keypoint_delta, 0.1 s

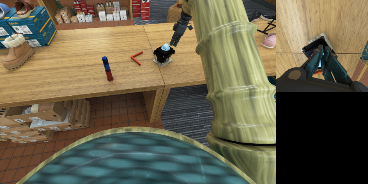R 273 488 819, -17 99 3, -16 0 -99, 6. Base. Camera 656, 0 81 59, 100 0 0

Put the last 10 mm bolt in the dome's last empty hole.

R500502500500501496501501505 B500500500
